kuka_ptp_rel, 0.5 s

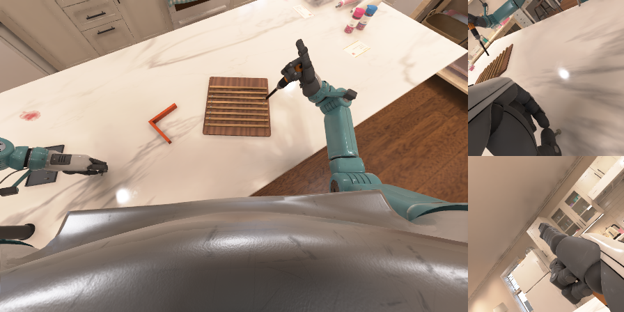R joints 25 14 3 80 124 -76 -13, 487 -149 240, -30 94 17, 88 21 42, 0, tips 65 95 79, 22 38 60, 5 36 56. L joints -8 68 0 83 113 -74 -102, 323 459 10, 1 -6 -100, -13 99 -7, 0, tips 18 -38 105, 19 -56 106, 7 -43 72. Torso joints 279. Base. Head -4 68. Camera 136 -4 548, 37 -3 -93, -7 -100 0

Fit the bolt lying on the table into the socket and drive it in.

L: PTP_REL {A1 2.56, A2 -2.22, A3 -2.33, A4 -2.78, A5 -1.46, A6 -0.39, A7 -1.80}
L: GRIP(1.0)
L: SET_thumb({thumb_x -1.1, thumb_y 4.2, thumb_z 2.6})
L: SET_index({index_x -1.1, index_y -4.2, index_z 2.4})
L: SET_middle({middle_x 0.0, middle_y -0.2, middle_z 2.7})
